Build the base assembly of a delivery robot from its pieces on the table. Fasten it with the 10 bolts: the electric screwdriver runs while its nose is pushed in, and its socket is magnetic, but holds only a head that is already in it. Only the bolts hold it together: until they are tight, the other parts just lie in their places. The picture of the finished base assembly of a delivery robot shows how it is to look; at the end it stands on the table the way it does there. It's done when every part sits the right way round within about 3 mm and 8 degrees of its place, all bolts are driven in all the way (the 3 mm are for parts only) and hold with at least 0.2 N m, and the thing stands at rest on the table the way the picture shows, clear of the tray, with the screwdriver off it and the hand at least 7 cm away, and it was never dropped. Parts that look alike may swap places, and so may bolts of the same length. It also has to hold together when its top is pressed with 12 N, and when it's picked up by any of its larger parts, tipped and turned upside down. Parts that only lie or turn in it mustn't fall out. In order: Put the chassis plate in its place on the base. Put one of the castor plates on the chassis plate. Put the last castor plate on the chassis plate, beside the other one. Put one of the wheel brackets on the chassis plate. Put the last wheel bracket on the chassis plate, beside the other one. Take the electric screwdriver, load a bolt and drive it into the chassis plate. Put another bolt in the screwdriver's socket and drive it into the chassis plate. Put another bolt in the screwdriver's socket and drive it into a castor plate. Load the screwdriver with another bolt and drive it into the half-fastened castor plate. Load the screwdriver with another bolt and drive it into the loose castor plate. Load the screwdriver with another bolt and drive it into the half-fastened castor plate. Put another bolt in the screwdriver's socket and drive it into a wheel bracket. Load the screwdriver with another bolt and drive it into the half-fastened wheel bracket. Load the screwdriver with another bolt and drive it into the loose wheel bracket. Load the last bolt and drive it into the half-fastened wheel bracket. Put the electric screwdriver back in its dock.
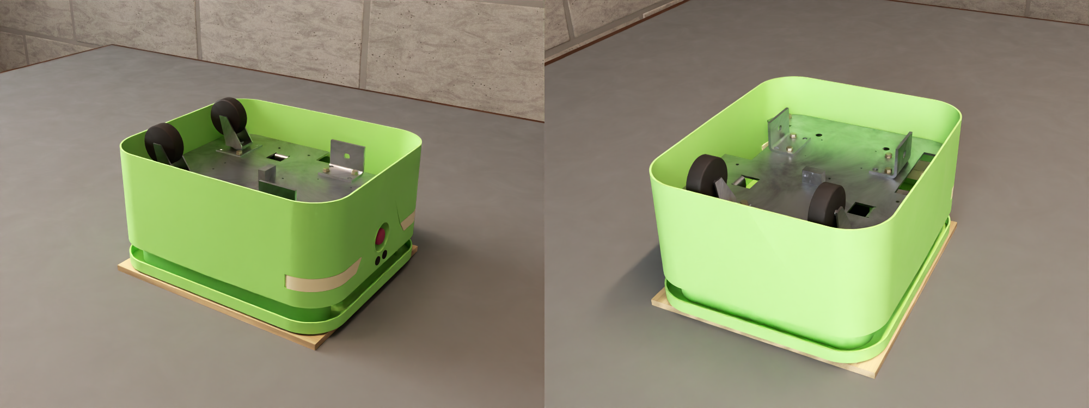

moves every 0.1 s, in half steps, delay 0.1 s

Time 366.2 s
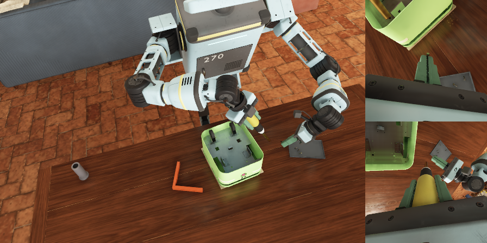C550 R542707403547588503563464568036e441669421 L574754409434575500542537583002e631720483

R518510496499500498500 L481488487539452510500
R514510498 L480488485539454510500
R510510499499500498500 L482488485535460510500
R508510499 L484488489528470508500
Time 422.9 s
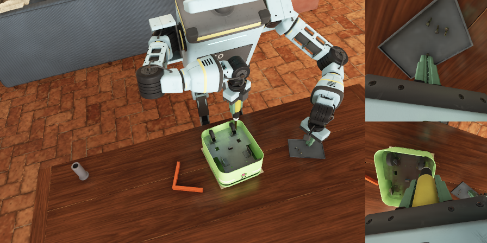C550 R528722436499600500575500567036e453660421 L610779424500600500443500582002e642718494

hold
R499498498500500500500
hold
hold
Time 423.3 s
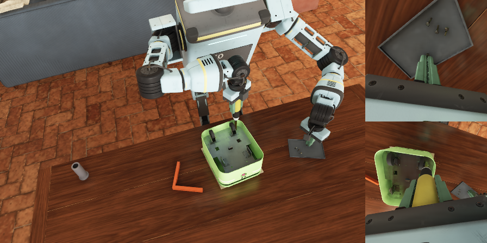C550 R528721435499600500574500567036e453659421 L610779424500600500443500582002e642718494

hold
hold
hold
L500500500
hold
R500504500
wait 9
R500502500 L500498500
R500486500 L499484498
R500464500 L494464496501502502500
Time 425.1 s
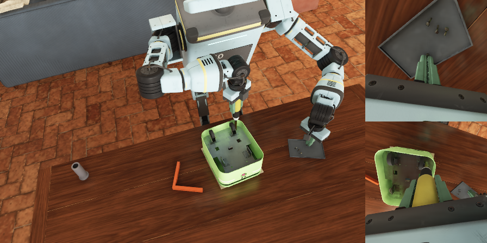C550 R528721436499600500574501567036e453659421 L610778424500600500443500582002e642718494

R500442500 L475446489499506511500
R502430499 L456440481499512521500
R506424487500500494500 L434450471497522535500
R513430470500500487500e486474509 L421462465492530545500
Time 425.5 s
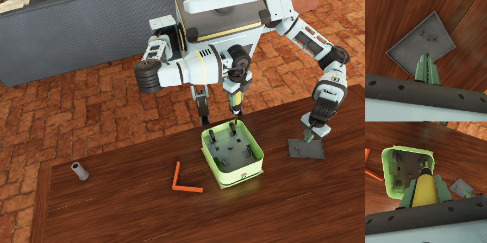C550 R529708435500600500574500567036e453654422 L603766421489599500449495586002e642715492

R522460446501498477500 L419466465487532551500
R533492428501498466500 L422466467486532553500
R537512421502498460500 L424468466481530552500
R538516418500498456500e465554495 L424468466480528549500
